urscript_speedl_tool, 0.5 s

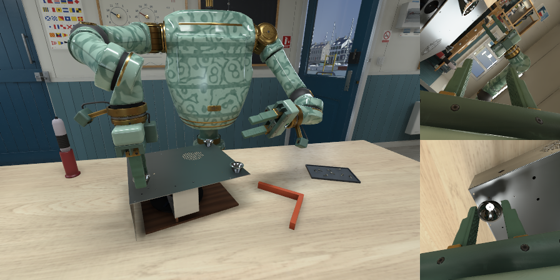R -148 215 362, 3 100 1, -23 0 97, 35. L 105 153 500, -91 11 -40, 17 -79 -59, 52. Base. Camera 364, 0 35 94, 100 1 0

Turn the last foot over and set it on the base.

speedl(in_tool([0.006, 0.001, 0.032, 0.01, 0.04, -0.01]), a=5) # right
rq_move(188) # right
speedl(in_tool([0.000, 0.000, 0.000, 0.00, 0.00, 0.00]), a=5) # left
rq_move(134) # left
set_base([0.000, 0.000, 0.000])
